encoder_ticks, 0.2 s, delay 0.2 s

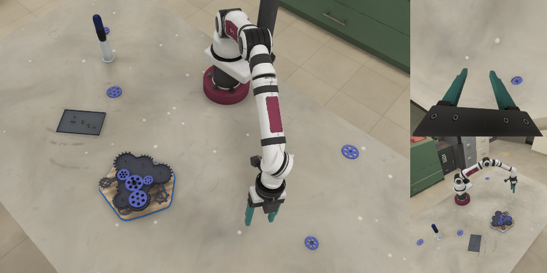R joints -52 55 64 -22 63 -17, 356 424 87, 13 6 -99, -81 58 -7, 53. Camera 731 574 1024, -42 -39 -82, -68 73 0
1461,2676,2775,1799,2765,1851,53

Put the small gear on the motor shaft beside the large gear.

1357,2791,2617,1791,2769,2031,53
